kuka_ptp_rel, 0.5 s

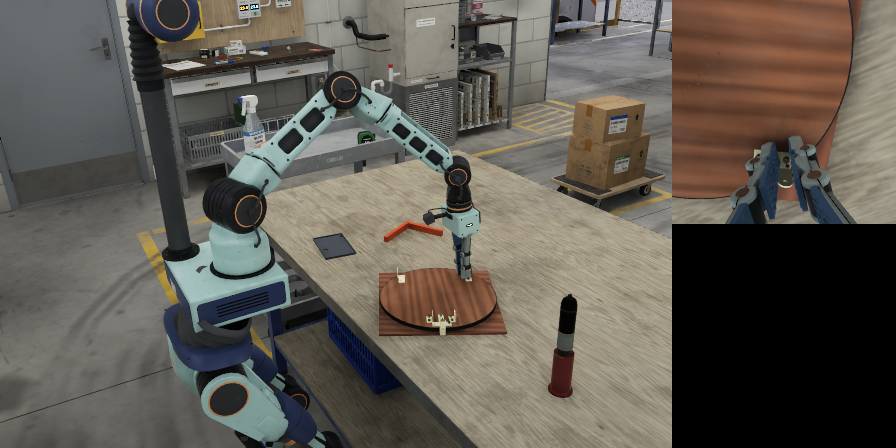R joints -17 55 -34 88 40 45 154, 609 -56 801, 9 -1 -100, 13 99 0, 13. Torso joints 331. Base. Camera -314 -1274 1635, 38 83 -41, 90 -44 -6

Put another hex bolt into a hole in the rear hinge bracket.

PTP_REL {A1 -1.07, A2 -4.00, A3 1.64, A4 2.58, A5 -4.54, A6 -0.16, A7 -10.55}
GRIP(16.1)
